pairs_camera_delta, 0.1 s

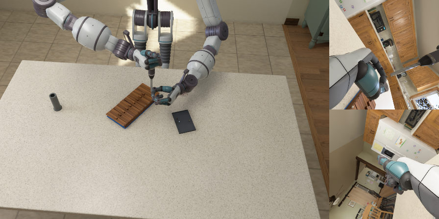R 13 -241 1425, 100 -8 -6, 2 76 -65, 0, tips 86 117 98, 31 45 82, 7 43 72. L -72 -77 1606, -98 -6 -17, -6 -81 58, 0, tips 24 -49 133, 28 -65 135, 9 -55 86. Base. Camera 1376, 1 -63 -77

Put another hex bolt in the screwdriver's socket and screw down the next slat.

R: position x=+0 y=+1 z=+1 rotation rx=-0.1 ry=-0.3 rz=+0.3 thumb thumb_x=-3 thumb_y=+2 thumb_z=+0 index index_x=+1 index_y=+2 index_z=-4 middle middle_x=+0 middle_y=+4 middle_z=-3 | L: position x=+0 y=+0 z=+0 thumb thumb_x=+0 thumb_y=-1 thumb_z=-1 index index_x=+0 index_y=+1 index_z=-1 middle middle_x=+0 middle_y=+0 middle_z=+0 | base forward=+0 left=+0 turn_left=+0.0
